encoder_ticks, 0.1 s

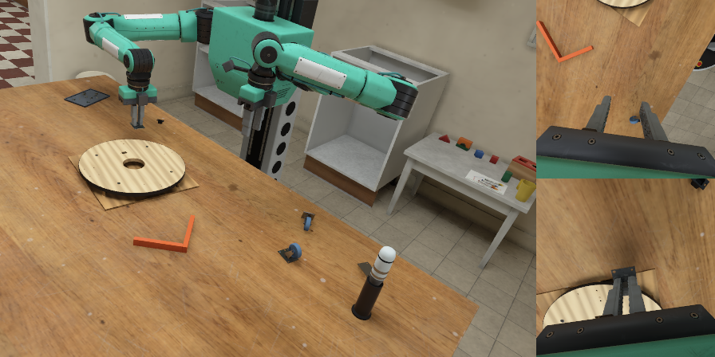R joints 81 33 -85 112 -97 93 3, 505 -89 85, -1 0 -100, -97 24 1, 9. L joints 119 69 -100 112 -74 101 -36, 494 378 272, 0 0 -100, -99 -17 0, 45. Torso joints 531. Base. Camera 1305 999 752, -71 -47 -52, -63 75 19
2969,2419,1082,3327,944,3110,2082,9,3397,2832,905,3325,1200,3197,1638,45,531,0,0,2048

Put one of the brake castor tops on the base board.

2975,2339,1079,3293,943,3113,2116,0,3396,2832,905,3326,1200,3196,1638,45,532,0,0,2048
